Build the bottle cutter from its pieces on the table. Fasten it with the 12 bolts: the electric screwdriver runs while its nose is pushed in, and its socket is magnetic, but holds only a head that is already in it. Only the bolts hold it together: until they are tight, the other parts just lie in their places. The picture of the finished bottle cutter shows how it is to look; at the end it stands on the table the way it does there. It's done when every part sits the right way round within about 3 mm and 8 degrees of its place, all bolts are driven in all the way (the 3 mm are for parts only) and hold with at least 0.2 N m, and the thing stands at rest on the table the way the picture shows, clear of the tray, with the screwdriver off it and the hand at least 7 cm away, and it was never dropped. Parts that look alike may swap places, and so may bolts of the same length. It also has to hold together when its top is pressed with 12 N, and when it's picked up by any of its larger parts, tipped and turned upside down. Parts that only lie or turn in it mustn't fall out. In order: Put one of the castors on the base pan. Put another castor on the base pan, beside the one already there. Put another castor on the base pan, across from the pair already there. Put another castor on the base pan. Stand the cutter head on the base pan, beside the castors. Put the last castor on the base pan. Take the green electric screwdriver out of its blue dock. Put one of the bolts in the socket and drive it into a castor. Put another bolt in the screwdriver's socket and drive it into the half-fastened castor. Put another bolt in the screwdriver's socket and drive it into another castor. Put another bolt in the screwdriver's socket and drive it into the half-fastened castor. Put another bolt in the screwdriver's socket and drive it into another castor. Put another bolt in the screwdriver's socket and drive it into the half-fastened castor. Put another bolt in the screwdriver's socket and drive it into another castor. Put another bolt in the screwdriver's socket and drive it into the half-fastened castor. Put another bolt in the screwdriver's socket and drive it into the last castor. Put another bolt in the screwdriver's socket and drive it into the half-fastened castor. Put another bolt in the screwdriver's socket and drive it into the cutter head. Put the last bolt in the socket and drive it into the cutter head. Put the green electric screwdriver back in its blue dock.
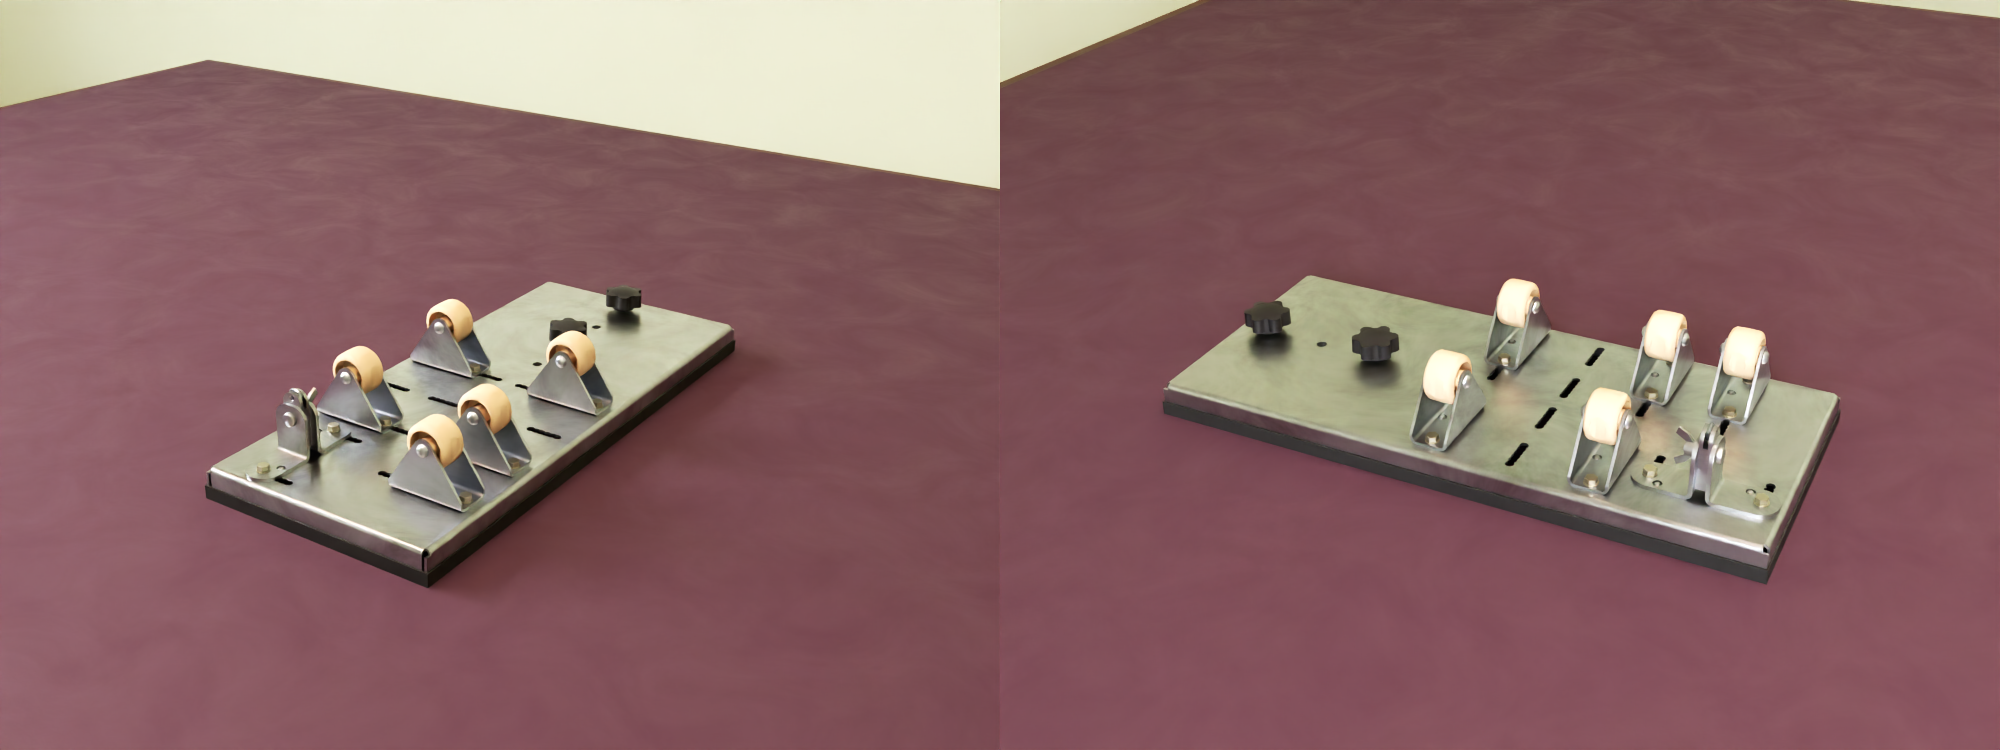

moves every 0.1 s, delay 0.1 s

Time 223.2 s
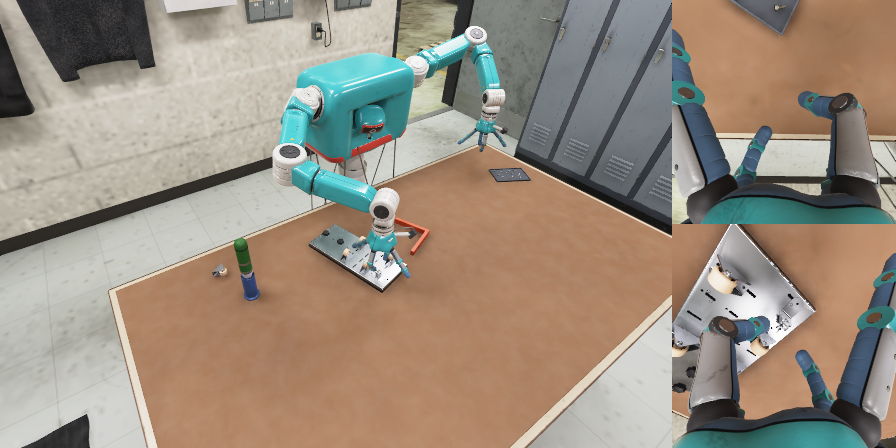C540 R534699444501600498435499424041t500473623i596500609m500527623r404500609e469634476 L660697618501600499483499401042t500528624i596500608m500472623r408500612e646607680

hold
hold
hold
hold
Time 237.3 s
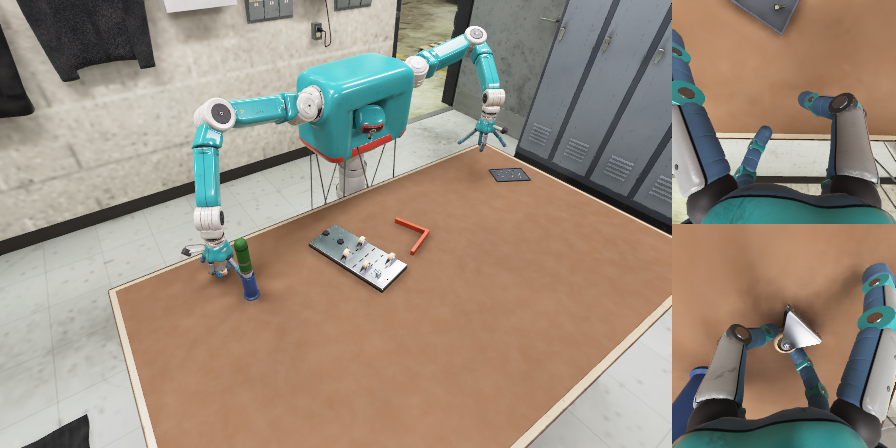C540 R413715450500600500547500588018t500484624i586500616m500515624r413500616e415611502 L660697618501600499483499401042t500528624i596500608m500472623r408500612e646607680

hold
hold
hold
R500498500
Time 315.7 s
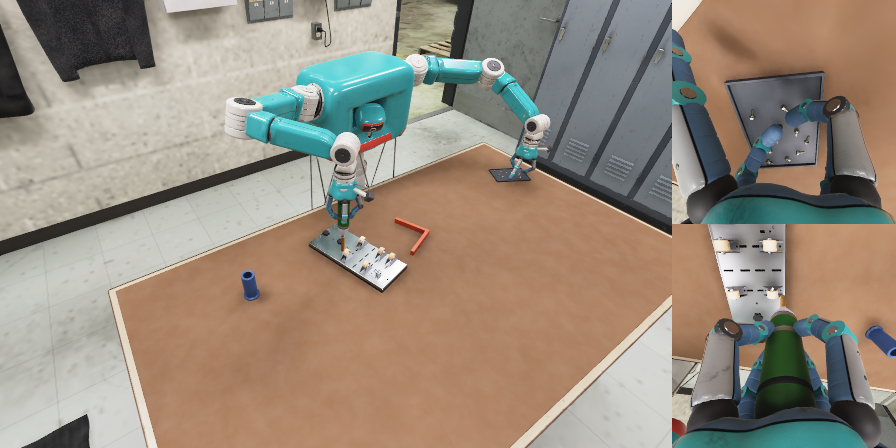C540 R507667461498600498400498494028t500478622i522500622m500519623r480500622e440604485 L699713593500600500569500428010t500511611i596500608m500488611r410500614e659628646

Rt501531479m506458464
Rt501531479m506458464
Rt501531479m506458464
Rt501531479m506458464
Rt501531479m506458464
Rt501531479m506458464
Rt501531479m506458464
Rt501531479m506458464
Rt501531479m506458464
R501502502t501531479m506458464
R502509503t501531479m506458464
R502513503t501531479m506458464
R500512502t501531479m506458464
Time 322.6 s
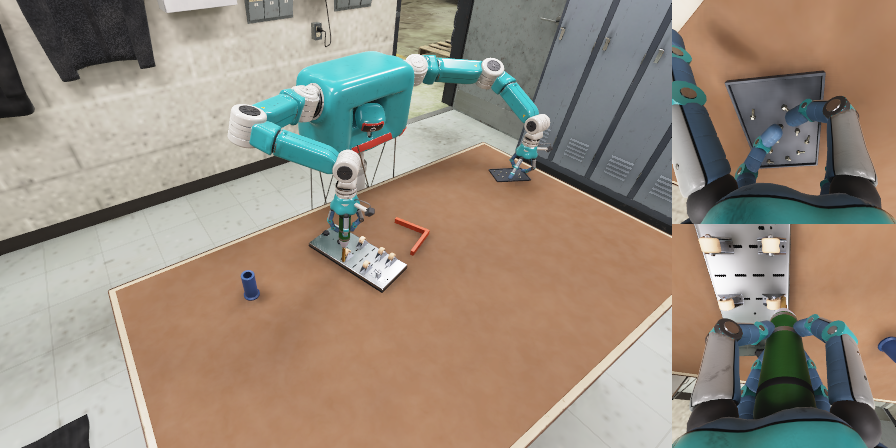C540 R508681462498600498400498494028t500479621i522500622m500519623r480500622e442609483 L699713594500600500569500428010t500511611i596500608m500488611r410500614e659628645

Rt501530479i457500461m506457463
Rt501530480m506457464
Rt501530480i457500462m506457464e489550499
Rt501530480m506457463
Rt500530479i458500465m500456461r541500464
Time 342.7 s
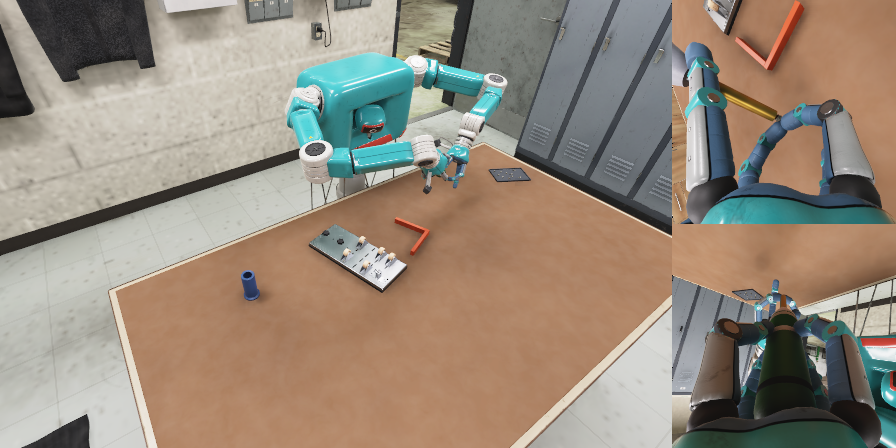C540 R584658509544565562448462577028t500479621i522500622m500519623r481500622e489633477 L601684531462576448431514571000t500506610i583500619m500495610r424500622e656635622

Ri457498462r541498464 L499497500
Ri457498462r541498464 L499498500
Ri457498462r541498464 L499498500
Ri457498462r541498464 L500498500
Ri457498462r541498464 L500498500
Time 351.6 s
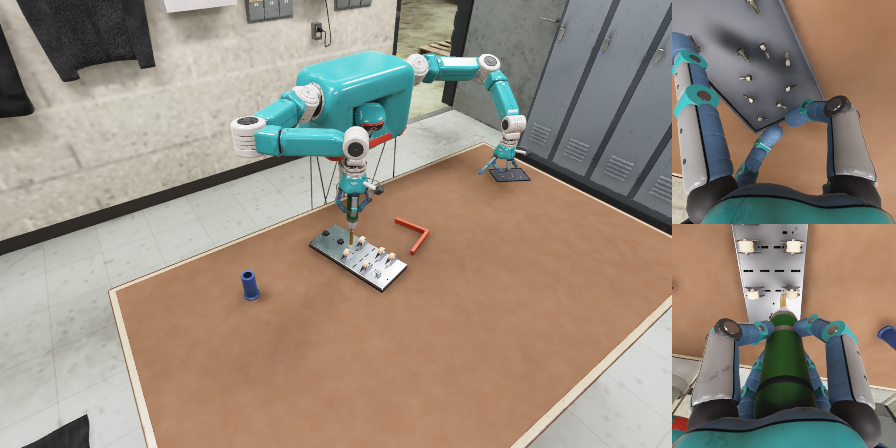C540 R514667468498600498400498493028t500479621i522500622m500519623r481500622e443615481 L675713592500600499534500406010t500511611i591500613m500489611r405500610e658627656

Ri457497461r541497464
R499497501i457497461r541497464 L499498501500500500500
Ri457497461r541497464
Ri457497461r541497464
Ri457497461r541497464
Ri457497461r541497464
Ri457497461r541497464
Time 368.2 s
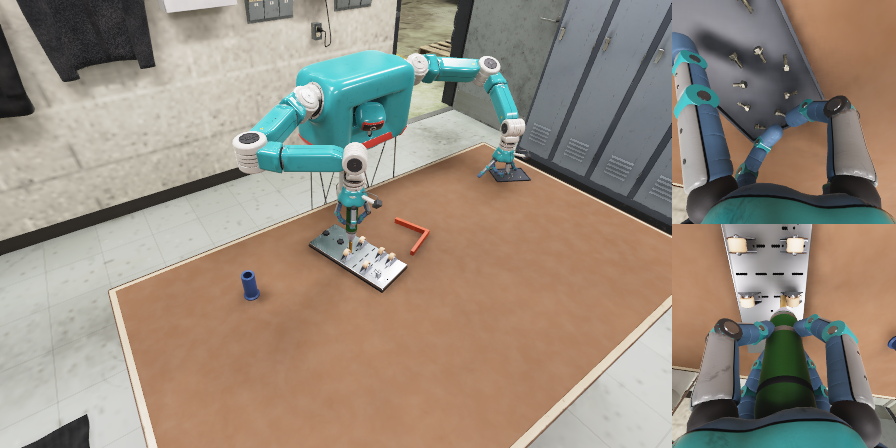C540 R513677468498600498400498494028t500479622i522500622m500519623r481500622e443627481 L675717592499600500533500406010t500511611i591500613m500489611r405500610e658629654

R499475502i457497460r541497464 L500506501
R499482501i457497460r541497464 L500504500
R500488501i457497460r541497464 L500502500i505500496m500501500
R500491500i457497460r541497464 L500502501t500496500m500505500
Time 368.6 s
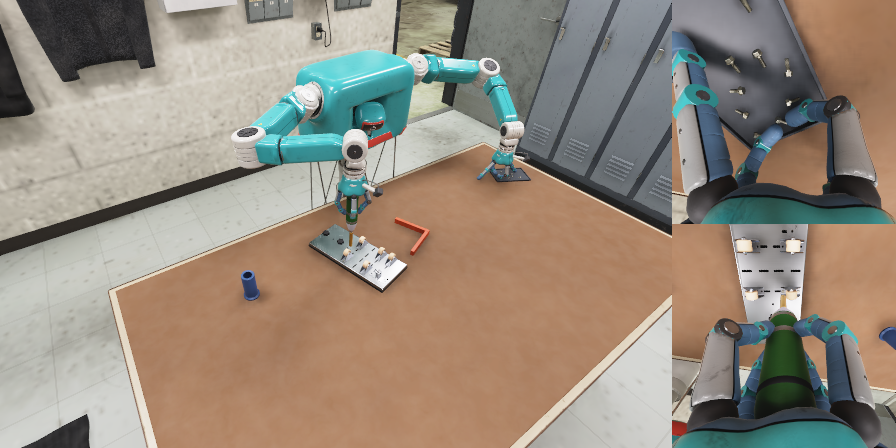C540 R513668468498600498400498494028t500479621i522500622m500519623r481500622e443623481 L675719592500600500534500406009t500511611i592500612m500489611r405500610e657631654

R500493500i457497460r541497464 Lt500496501
R500495500i457497460r541497464 Lt500496501
R500496501i457497460r541497464 Lt500496501m500504501
Ri457497460r541497464 Lt500496501m500504501
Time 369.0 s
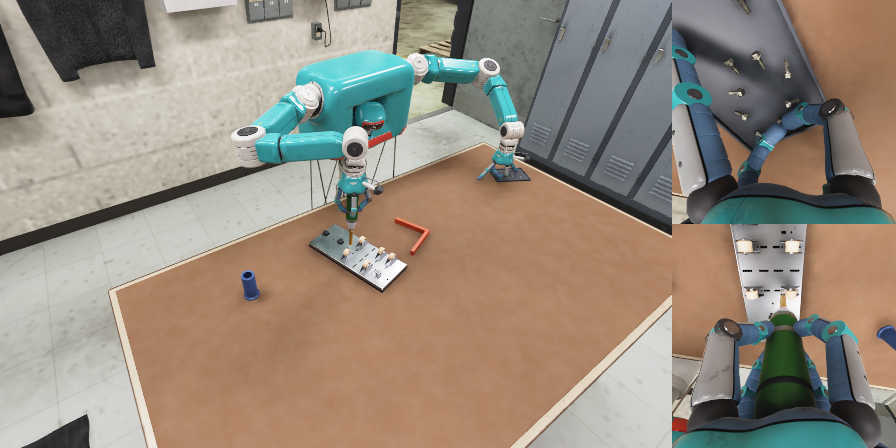C540 R513667468498600498400498494028t500479621i522500622m500519623r481500622e443622481 L675719592500600499533499406000t500507610i596500609m500494610r405500610e657631654

Ri457497460r541497464 Lt500501500m500501500
Ri457497460r541497464 Lt500499498i499500501m500504497r501500500
Ri457497460r541497464 Lt500498497i497500503m500504496r502500502
Ri457497460r541497464 Lt500496498i496500504m500504497r503500502
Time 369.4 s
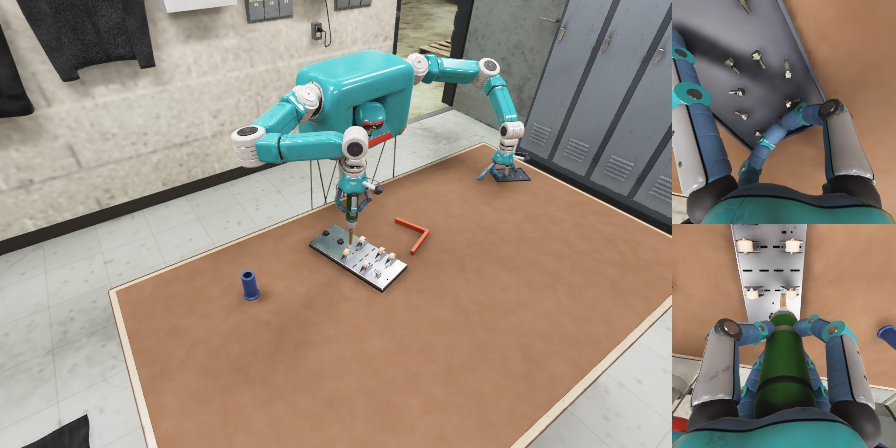C540 R513667468498600498400498494028t500479621i522500622m500519623r481500622e443622481 L675719592500600499533499406000t500506610i596500609m500495610r406500611e657631654

Ri457497460r541497464 Lm500504498r502500501
Ri457497460r541497464 Li496500503m500505498r502500501
Ri457497460r541497464 Li496500503m500506496r505500504
Ri457497460r541497464 Lt500496498i495500504r506500504
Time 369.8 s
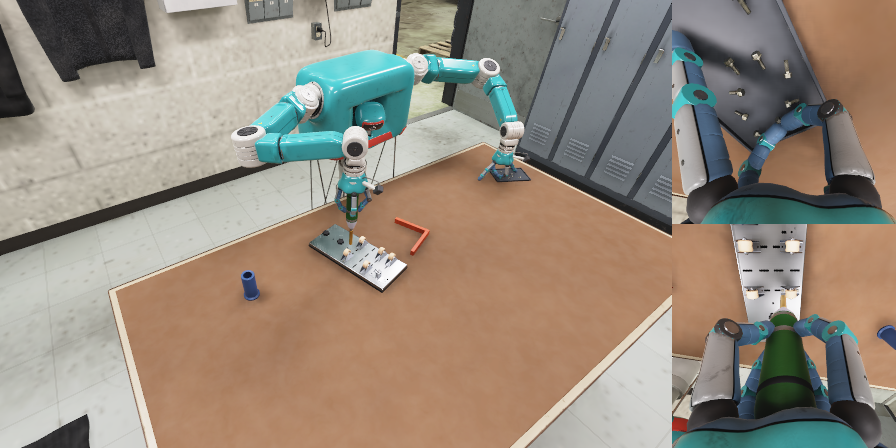C540 R513667468498600498400498494028t500479621i522500622m500519623r481500622e443622481 L675719592500600499533499406000t500506610i593500611m500494610r410500613e657631654

Ri457497460r541497464
Ri457497460r541497464 L499499501t500496497i495500504m500507495r505500503
Ri457497460r541497464 L499496501t500495497m500508495r506500504
Ri457497460r541497464 L499491501t500495496i495500504m500509494
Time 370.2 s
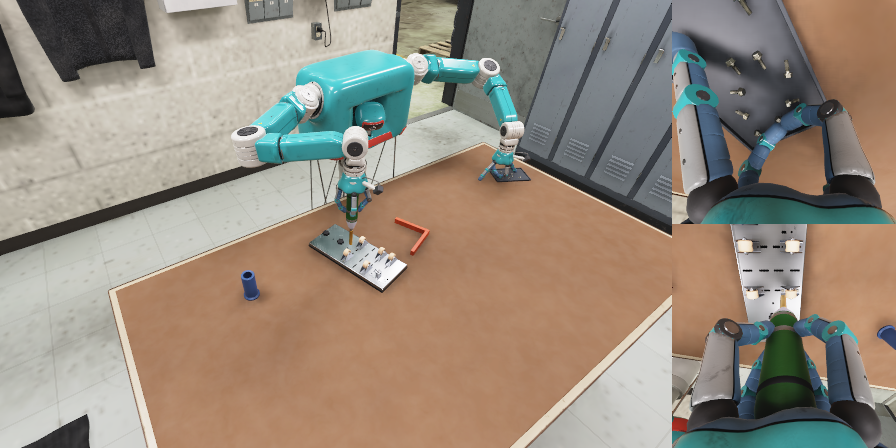C540 R513667468498600498400498494028t500479621i522500622m500519623r481500622e443622481 L675719592500600500533500406000t500506610i591500613m500494610r412500615e658631654

Ri457497460r541497464 L499486501i495500503r506500503
Ri457497460r541497464 L499485501i497500502m500509493r506500503
Ri457497460r541497464 L500487501i498500501r506500503
Ri457497460r541497464 L500490501i496500502r505500503
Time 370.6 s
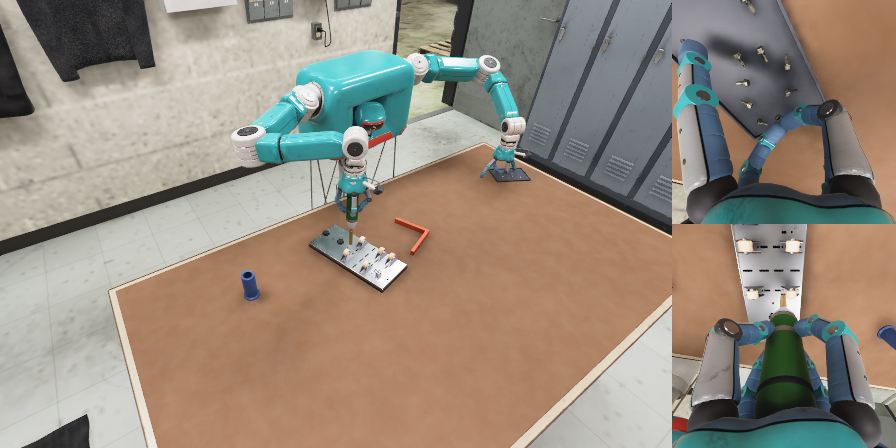C540 R513667468498600498400498494028t500479621i522500622m500519623r481500622e443622481 L675714592500600499533500406000t500506611i585500617m500495611r420500619e658629655

Rt500531478i457497460r541497464 L499493501r504500502
Ri457497460r541497464 L499495501i496500502
Ri457497461r541497464 Li495500502
Ri457497461r541497464 Li495500502
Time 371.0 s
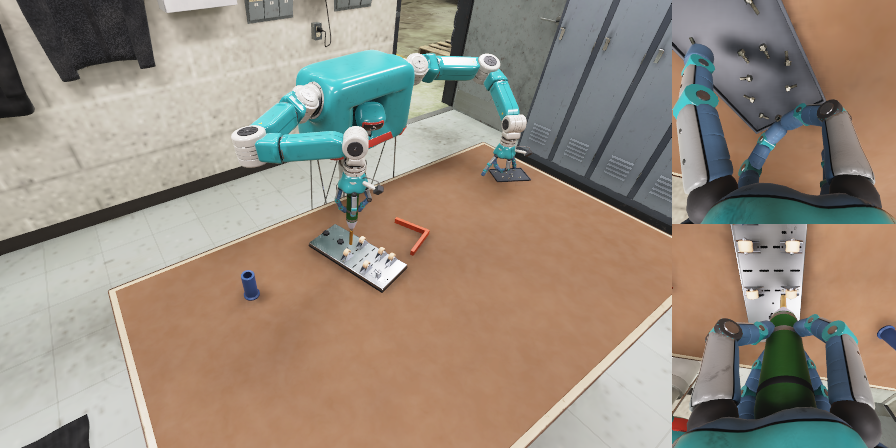C540 R513667468498600498400498494028t500479621i522500622m500519623r481500622e443622481 L675712592500600499533500406000t500506611i581500619m500495611r424500622e657627656

Ri457497461r541497464 Li495500502
Ri457497461r541497464
Ri457497461r541497464
Ri457497461r541497464
Ri457497461r541497464
Ri457497461r541497464
Ri457497461r541497464
Ri457497461r541497464
Ri457497461r541497464 L499498500500501500500
R500490501501503498500i457497461r541497464 L495497497499506501500
R500481501504507497500i457497461r541497464 L488496493497514502500
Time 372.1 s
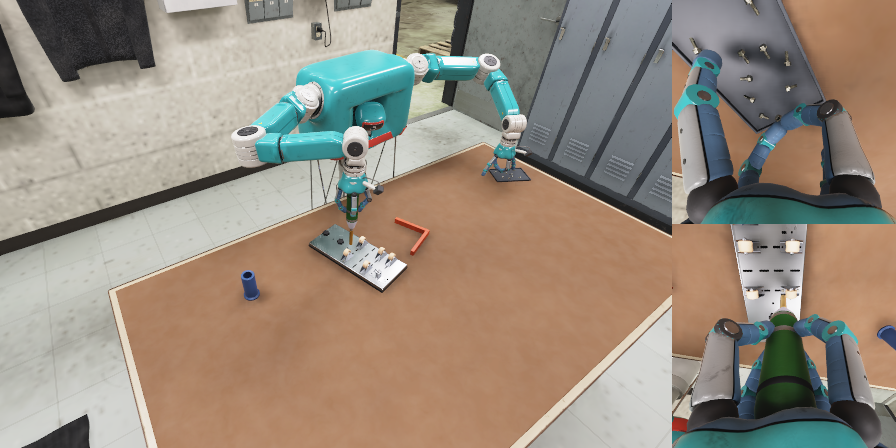C540 R513667468498600498400498494028t500479621i522500622m500519623r481500622e443622481 L675712592499600500533500406000t500506611i576500621m500495611r425500622e657627656

R506476504507512496500i457497461r541497464 L479494487494525502500
R515477509509517495500i457497461r541497464 L471493482492534503500
R527484516511520494500i457497461r541497464 L466492479489541503500
R537492522513521494500i457497461r541497464 L463492478487544502500
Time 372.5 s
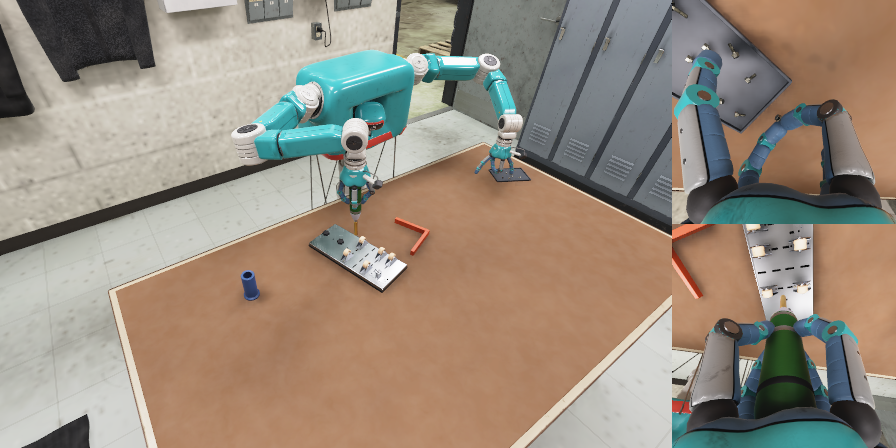C540 R517659470505600507401504511028t500479621i522500622m500519623r481500622e445621480 L667711586495600493499493400000t500506611i576500621m500495611r425500622e657627655

R542497525514522495500i457497461r541497464 L462491477486545500500
R543498525515522496500i457497461m500458465r541497464 L463491476485544499500
R543497525516521497500i457497461r541497464 L463491476483544497500
R543497526516521498500i457497461r541497464 L462491477482544495500
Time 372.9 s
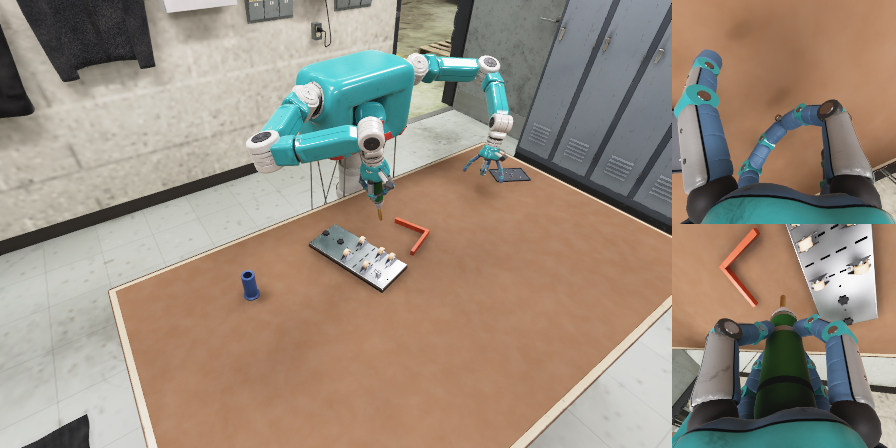C540 R534658480517596524410505543028t500479621i522500622m500519623r481500622e456625477 L650707576485597479439474425000t500506611i576500621m500495611r425500622e658629654

R543497526517521499500i457497461r541497464 L461492477482543494500e501505491
R542497525518520500500i457497461r541497464 L462492477481542493500
R543498525519519501500i457497461r541497464 L462492476479542491500
R543498525518519502500t500531479i457497461r541497464 L463492477478541490500
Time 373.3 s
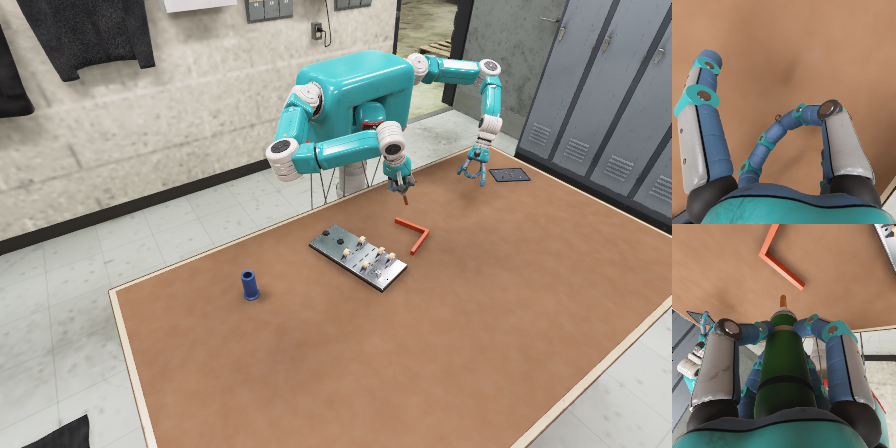C540 R554658491529587541428492569028t500479621i522500622m500519623r481500622e469631476 L634704565475591466406469486000t500506611i576500621m500495611r425500622e658632651

R542497525518518502500i457497461r541497464 L463491477477539488500
R540497524519517502500i457497461r541497464 L464491478477536488500
R535497521517514503500i457497461r541497464 L469493481480530489500
R529497518514511503500i457497461r541497464 L476494485484523490500
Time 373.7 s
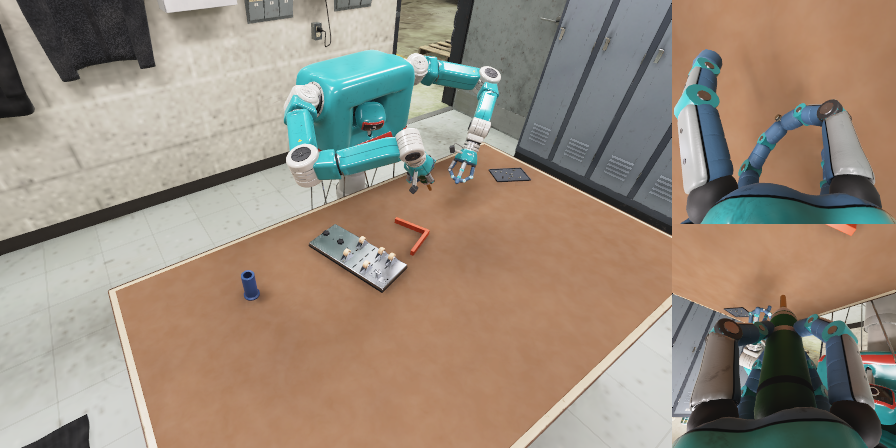C540 R573658502539574554449468580028t500479621i522500622m500519623r481500622e482636477 L618701554466582454413491548000t500506611i576500621m500495611r424500622e657637645

R520497513510507502500i457497461r541497464 L484495490489516493500
R512498508506505501500i457497461r541497464 L489496494493510496500
R506498505504503500500i457497461r541497464 L494498497495506497500
R503498503i457497461r541497464 L496498498497504498500
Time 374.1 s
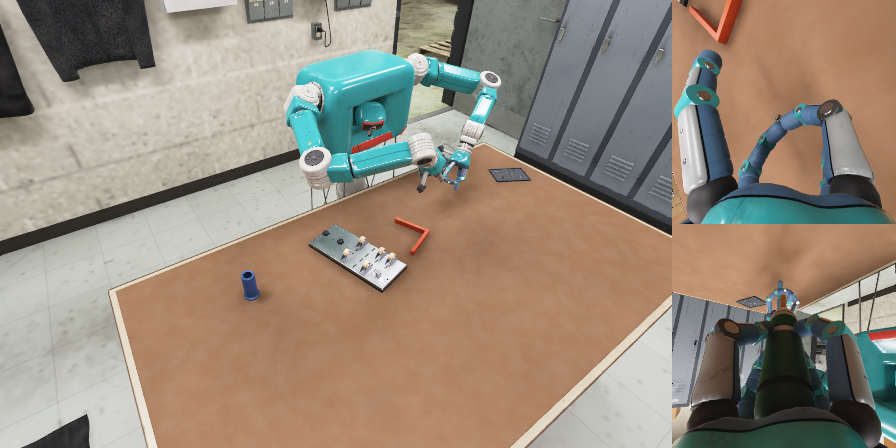C540 R583658508543567561460454579028t500479622i522500622m500519623r481500622e489639479 L610700549462577449429511569000t500506611i576500621m500495611r424500622e657640641

R501498502501501500500i457497461r541497464
Ri457497461r541497464
Ri457497461r541497464
Ri457497461r541497464 L499498501
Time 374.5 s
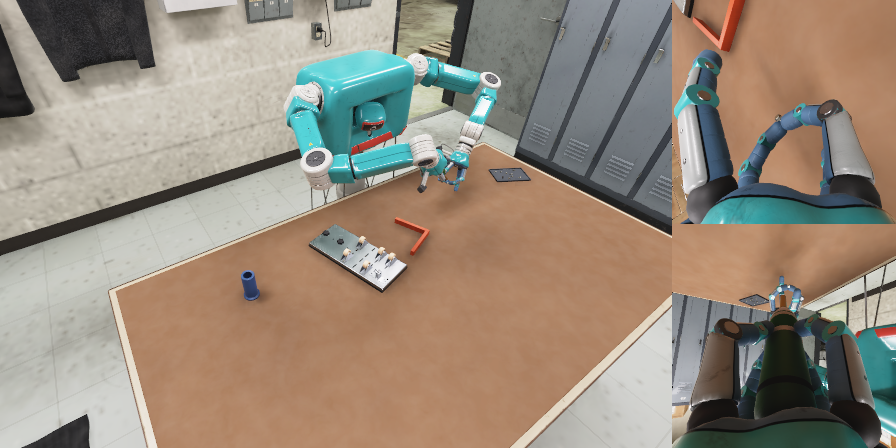C540 R584658509544565562462452579028t500479622i522500622m500519623r481500622e490640479 L609700548462577448431514571000t500506611i576500621m500495611r424500622e657641641

Ri457497461r541497464
Ri457497461r541497464
Ri457497461r541497464
Ri457497461r541497464
Ri457497461r541497464 Lm500509492
Ri457497461r541497464
Ri457497461r541497464
Ri457497461r541497464
Ri457497461r541497464
Ri457497461r541497464
Ri457497461r541497464
Ri457497461r541497464
Ri457497461r541497464
R500497501501501501500i457497461r541497464 L498496498
R500497501502502502500i457497461r541497464 L496493494
R500498501504505504500i457497461r541497464 L495489490e501496488
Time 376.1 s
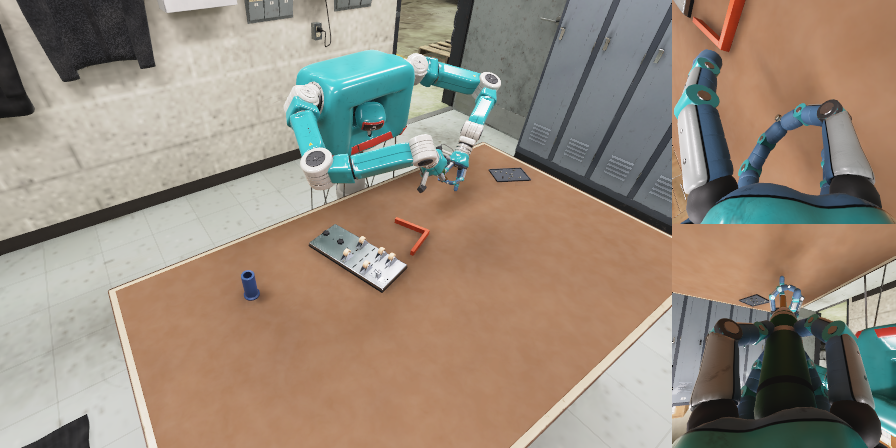C540 R584658509544565562462451579028t500479622i522500622m500519623r481500622e490640479 L609699548462577448431514571000t500506611i576500621m500495611r424500622e657641640

R500498500505507507500i457497461r541497464 L494486486
R499497500506508509500i457497461r541497464 L492484484
R500496500507510509500i457497461r541497464 L492483484
R499498501507510509500i457497461r541497464 L492483484
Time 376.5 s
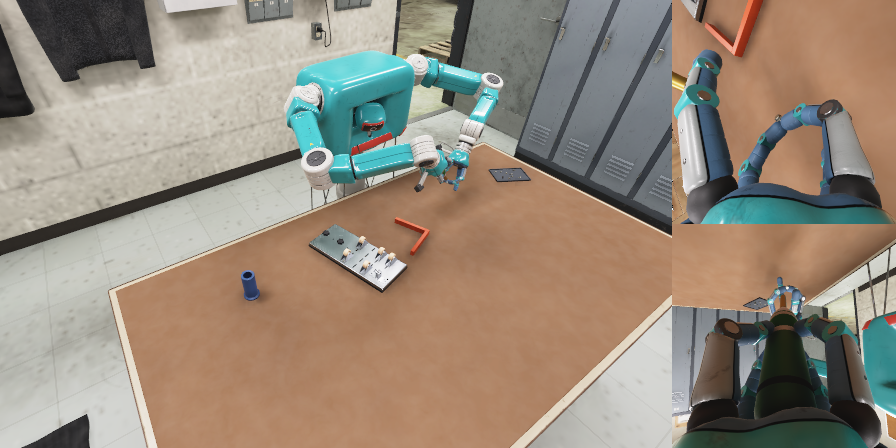C540 R584658508544565562475443578028t500479622i522500622m500519623r481500622e490639479 L606695542462577449431514571000t500506611i576500621m500495611r424500622e657639634

R499498501507509509500i457497461r541497464 L492485485
R499498500506508508500i457497461r541497464 L494487487499500500500
R500498500505506506500i457497461r541497464 L495490490
R499498501503504504500i457497461r541497464 L495492493
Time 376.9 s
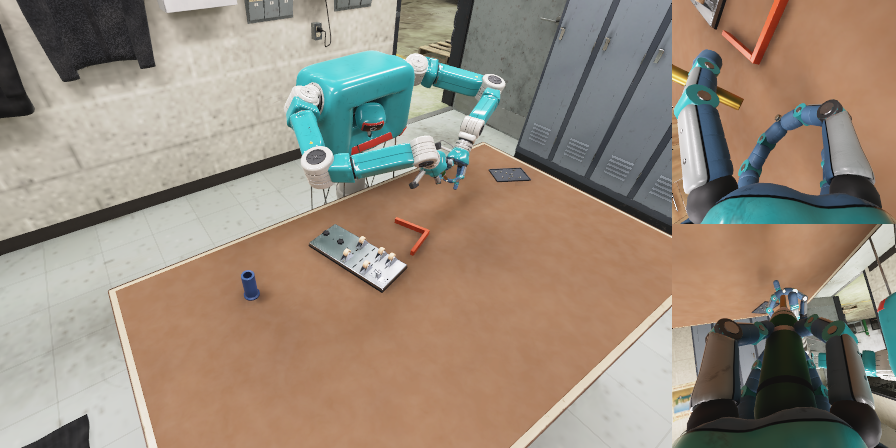C540 R584658508544565563494433574028t500479622i522500622m500519623r481500622e490638479 L603689535462577448431514571000t500506611i576500621m500495611r424500622e656638627

R499498501502503503500i457497461r541497464 L496494495
Ri457497461r541497464 L498495497
R500498501501501501500i457497461r541497464
Ri457497460r541497464 L499498500
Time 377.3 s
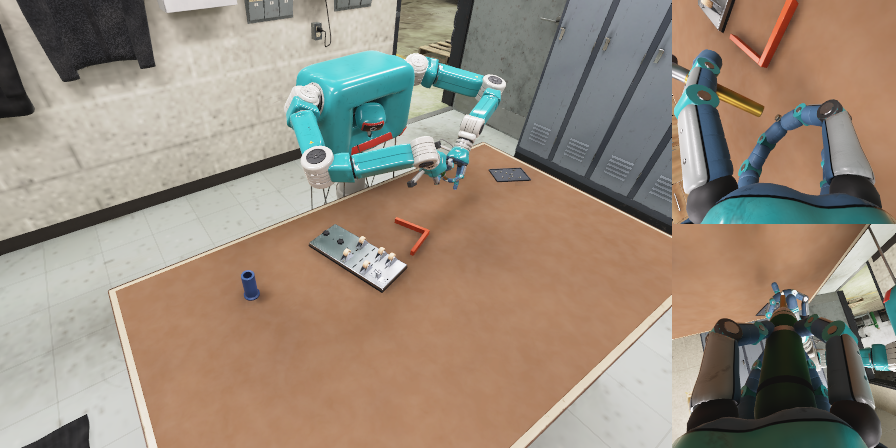C540 R584658508544564563500430571028t500479622i522500622m500519623r481500622e490638479 L602686533462576448431514571000t500506611i576500621m500495611r425500622e656637624

Ri457497460r541497464
Ri457497461r541497464
Ri457497461r541497464
Ri457497461r541497464
Ri457497460r541497464
Ri457497460r541497464
Ri457497461r541497464
Ri457497461r541497464
Ri457497461r541497464
Ri457497460r541497464
Ri457497460r541497464
Ri457497460r541497464
Ri457497461r541497464
Ri457497461r541497464
Ri457497460r541497464
Ri457497460r541497464
Ri457497460r541497464
Ri457497460r541497464
Ri457497460r541497464 Lt500495497
Ri457497460r541497464
Ri457497460r541497464
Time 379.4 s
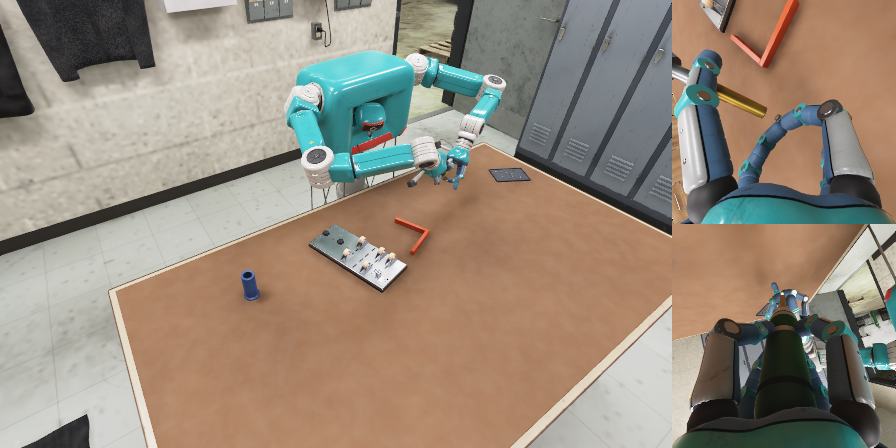C540 R585658509544564563501430571028t500479622i522500622m500519623r481500622e490638479 L602686532462576448431514571000t500506611i576500621m500495611r425500622e656637624

Ri457497460r541497464 Lm500510492
Ri457497460r541497464
Ri457497460r541497464
Ri457497460r541497464 L499498501
Ri457497460r541497464 L498495500
Ri457497460r541497464 L497492499
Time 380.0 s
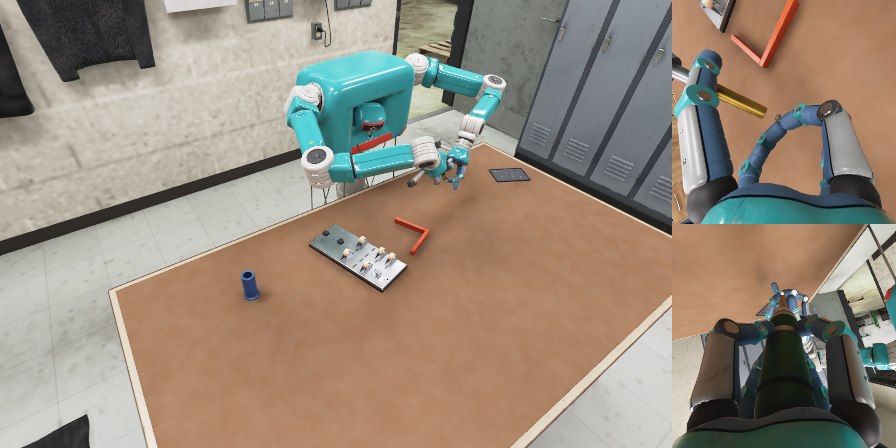C540 R585658509544564563501430571028t500479622i522500622m500519623r481500622e490638479 L602686532462576448431514571000t500505611i576500621m500495611r424500622e656637624

Ri457497460r541497464 L497491499
Ri457497460r541497464 L498494499
Ri457497460r541497464 L498496499
Ri457497460r541497464
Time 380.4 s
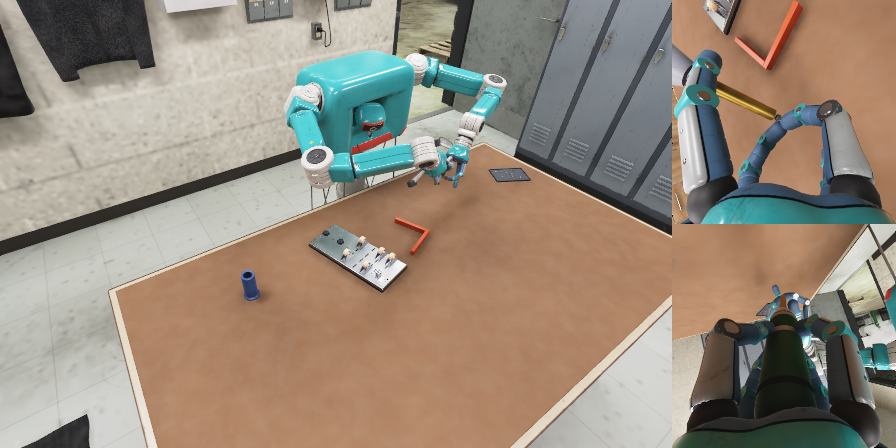C540 R585658509544564563501430571028t500479622i522500622m500519623r481500622e490638479 L601684532462576448431514571000t500505611i576500621m500495611r424500622e656636623

Ri457497460r541497464 L499497499
Ri457497460r541497464
Ri457497460r541497464
Ri457497461r541497464 L500498500
Ri457497461r541497464
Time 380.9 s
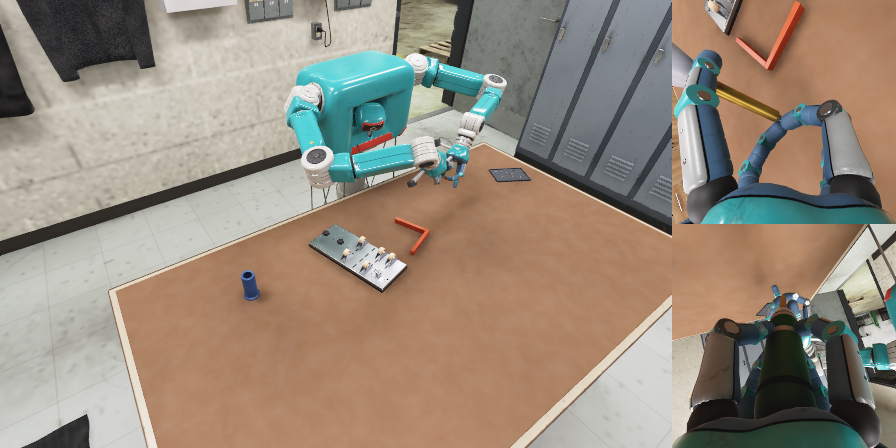C540 R585658508544564563501430571028t500479622i522500622m500519623r481500622e490638479 L601683531462576448431514571000t500505611i576500621m500495611r425500622e656636622

Ri457497461r541497464 L499498500
Ri457497461r541497464 Lt500495496
Ri457497460r541497464
Ri457497460r541497464
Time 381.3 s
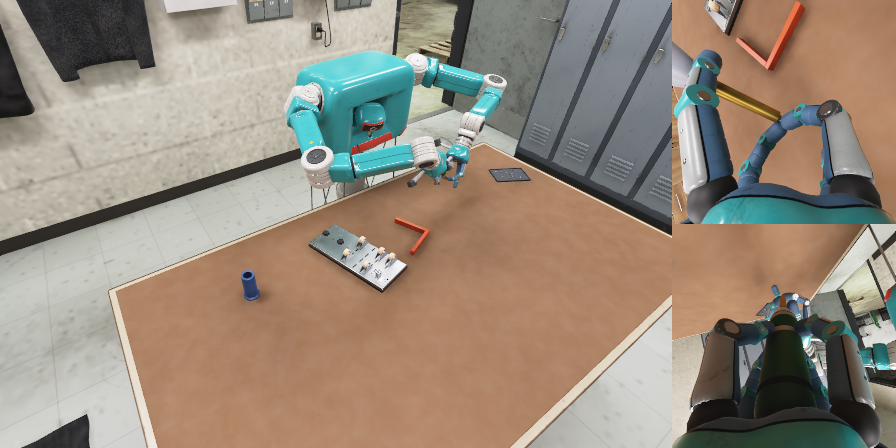C540 R585658508544564563501430571028t500479622i522500622m500519623r481500622e490638479 L601683531462576448431514571000t500505611i576500621m500495611r425500622e655636622

Ri457497461r541497464 L499499501
Ri457497461r541497464
Ri457497460r541497464 L500498501
Ri457497461r541497464
Ri457497461r541497464
Ri457497461r541497464 L499499500
Ri457497461r541497464
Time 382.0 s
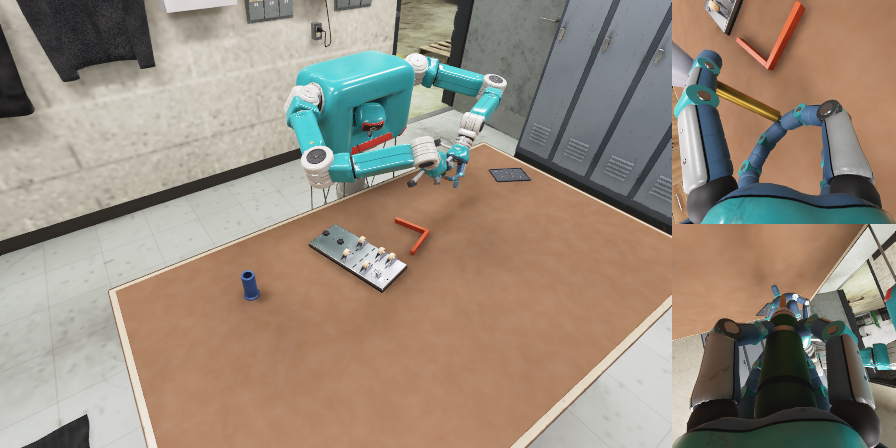C540 R585658508544564563501430571028t500479622i522500622m500519623r481500622e490638479 L601683531462576448431514571000t500505611i576500621m500495611r425500622e655636622

Ri457497461r541496464
Ri457497461r541496464
R499497501i457497461r541496464
Ri457497461r541496464
Ri457497461r541496464
Ri457497461r541496464
Ri457497461r541496464
Ri457497461r541496464
Ri457497461r541496464
Ri457497461m500459466r541496464
Ri457497461r541496464
Ri457497461r541496464
Ri457497461r541496464
Ri457497461r541496464
Ri457497461r541496464
Ri457497461r541496464
Ri457497461r541496464
Ri457497461r541496464
Ri457497461r541496464
Ri457497461r541496464 Lm500510491
Ri457497461r541496464
Ri457497461r541496464
Ri457497461r541496464
Ri457497461r541496464
Ri457497461r541496464
Ri457497461r541496464
Ri457497461r541496464
Ri457497461r541496464
Ri457497461r541496464
Ri457497461r541496464 L499498501501499501500
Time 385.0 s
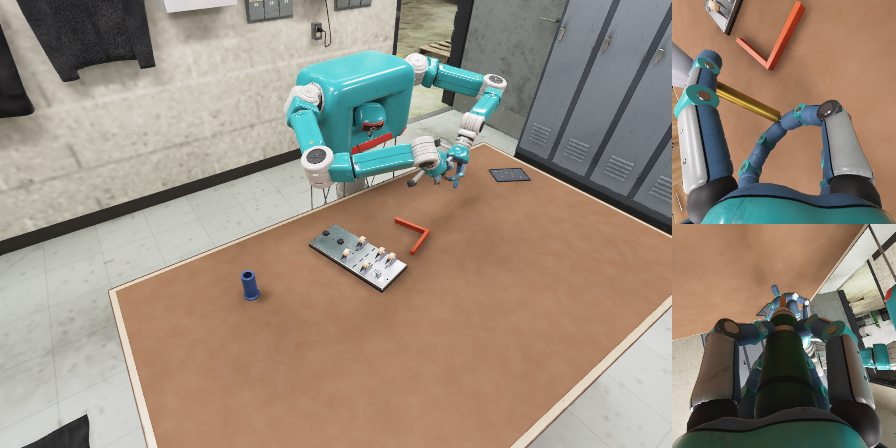C540 R585658508544564563501430571028t500479622i522500622m500519623r481500622e490638479 L601684531462576448431514571000t500505611i576500621m500495611r424500622e655636622

Ri457497461r541496464 L499498500501498501500
Ri457497461r541496464 L498497500501498501500
Rt500530480i457497461r541496464 L498497500501498501500
R499498501t500531479i457497461r541496464
